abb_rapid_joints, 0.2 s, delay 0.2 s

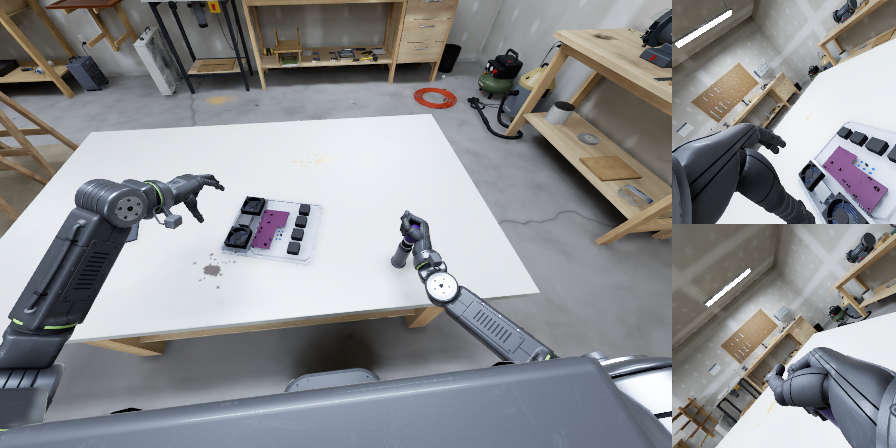R joints -12 41 -25 111 99 27 22, 487 -203 953, 71 71 0, 71 -71 2, 0, tips 36 54 81, 17 34 62, 4 32 63, -8 30 62, -21 32 63. L joints 18 47 -12 112 53 -61 2, 543 260 1006, 23 -11 -97, -88 41 -26, 79, tips 12 7 104, 20 -85 105, 5 -85 105, -8 -34 55, -18 -33 50. Torso joints 791. Base. Head -6 54. Camera 126 -7 1452, 58 -6 -81, -10 -99 0
T_ROB_R: MoveAbsJ [-11.8,40.8,-25.3,111.3,98.9,26.8,21.6], vmax, fine, tool0;
T_ROB_R: g_MoveTo 0.0;
T_ROB_R: Set_thumb [35.9,54.0,81.4];
T_ROB_R: Set_index [17.3,33.6,61.6];
T_ROB_R: Set_middle [4.3,31.9,62.9];
T_ROB_R: Set_ring [-8.4,29.8,62.3];
T_ROB_R: Set_little [-21.4,32.2,62.8];
T_ROB_L: MoveAbsJ [18.0,47.3,-12.5,112.1,52.8,-60.6,1.6], vmax, fine, tool0;
T_ROB_L: g_MoveTo 79.3;
T_ROB_L: Set_thumb [12.2,6.6,104.4];
T_ROB_L: Set_index [20.2,-85.3,105.1];
T_ROB_L: Set_middle [5.3,-85.3,105.2];
T_ROB_L: Set_ring [-8.3,-34.0,55.2];
T_ROB_L: Set_little [-18.1,-33.0,50.3];
Set_torso [791.3];
Set_base [0.0,0.0,0.0];
Set_head [-5.9,54.0];

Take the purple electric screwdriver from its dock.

T_ROB_R: MoveAbsJ [-11.1,42.2,-22.9,115.8,103.0,27.5,15.3], vmax, fine, tool0;
T_ROB_R: Set_thumb [30.9,51.9,85.7];
T_ROB_R: Set_index [17.2,36.6,45.1];
T_ROB_R: Set_middle [5.3,37.9,43.7];
T_ROB_R: Set_ring [-7.5,34.1,39.1];
T_ROB_R: Set_little [-18.1,35.1,36.2];
T_ROB_L: MoveAbsJ [18.1,47.3,-12.6,111.9,52.9,-60.6,1.5], vmax, fine, tool0;
T_ROB_L: Set_middle [5.8,-85.0,105.1];
T_ROB_L: Set_ring [-8.3,-34.0,55.3];
T_ROB_L: Set_little [-18.1,-33.1,49.8];
Set_base [-0.2,0.0,0.0];
